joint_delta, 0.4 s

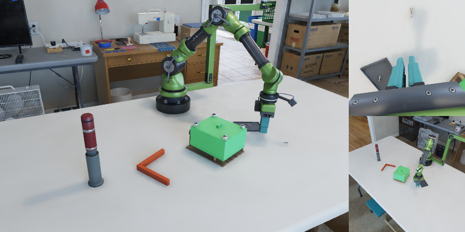R joints -36 39 -14 94 -4 57 130, 414 202 39, 0 0 -100, 79 -61 0, 12. Camera 1163 -548 581, -81 39 -44, 43 90 1

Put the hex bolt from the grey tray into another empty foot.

R493490494503495512507500
